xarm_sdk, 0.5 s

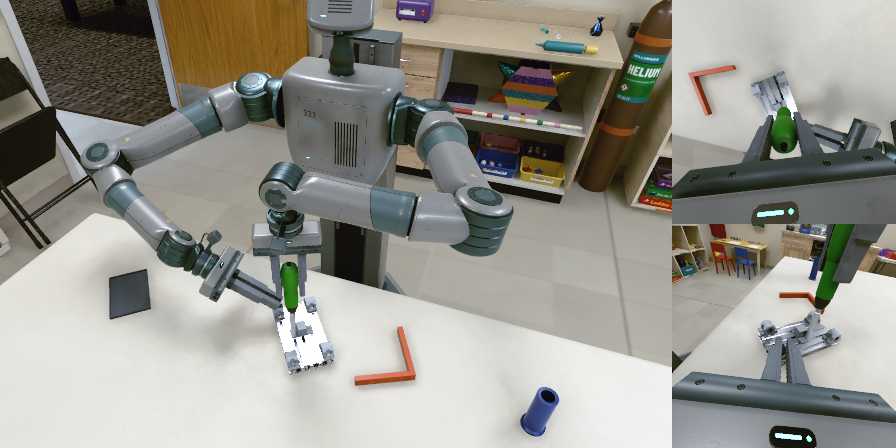R 494 -5 63, -10 88 -46, 99 12 0, 8. L 542 64 177, 1 0 -100, 43 -90 1, 36. Base. Camera 1135 379 889, -73 -27 -63, -35 94 1
right.set_servo_cartesian([493.9, -4.6, 62.5, -179.9, -62.6, 96.7])
right.set_gripper_position(56)
left.set_servo_cartesian([541.7, 63.9, 177.5, 179.6, -0.3, 25.4])
left.set_gripper_position(239)
base.move(0.0, 0.0, 0.0)

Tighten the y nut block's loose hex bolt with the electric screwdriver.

right.set_servo_cartesian([493.5, -4.8, 58.7, -179.6, -62.0, 96.5])
right.set_gripper_position(61)
left.set_servo_cartesian([541.6, 64.0, 174.4, 179.7, 0.1, 25.4])
left.set_gripper_position(176)
